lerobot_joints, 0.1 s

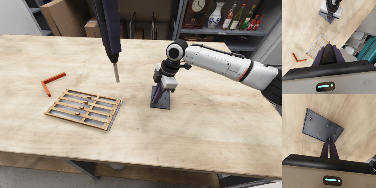R joints 73 36 -77 86 85 -82 -44, 515 -142 27, 0 22 -98, -100 -2 0, 6. L joints 122 6 -92 64 118 -105 -1, 467 11 341, 0 0 -100, -88 -47 0, 36. Torso joints 287. Base. Camera 148 -13 494, 66 -11 -74, -16 -99 0
{"right_j1.pos": 72.8, "right_j2.pos": 36.2, "right_j3.pos": -77.3, "right_j4.pos": 85.8, "right_j5.pos": 85.0, "right_j6.pos": -81.9, "right_j7.pos": -43.9, "right_grip.pos": 5, "left_j1.pos": 121.9, "left_j2.pos": 6.2, "left_j3.pos": -91.7, "left_j4.pos": 64.5, "left_j5.pos": 118.5, "left_j6.pos": -104.8, "left_j7.pos": -0.6, "left_grip.pos": 28, "t1.pos": 286.5, "forward.pos": 0.0, "left.pos": 0.0, "turn_left.pos": 0.0}

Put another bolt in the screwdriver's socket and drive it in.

{"right_j1.pos": 72.1, "right_j2.pos": 36.3, "right_j3.pos": -77.4, "right_j4.pos": 85.7, "right_j5.pos": 84.5, "right_j6.pos": -81.3, "right_j7.pos": -43.7, "right_grip.pos": 6, "left_j1.pos": 122.0, "left_j2.pos": 6.2, "left_j3.pos": -91.7, "left_j4.pos": 64.3, "left_j5.pos": 118.5, "left_j6.pos": -105.0, "left_j7.pos": -0.7, "left_grip.pos": 21, "t1.pos": 286.7, "forward.pos": 0.0, "left.pos": 0.0, "turn_left.pos": 0.0}
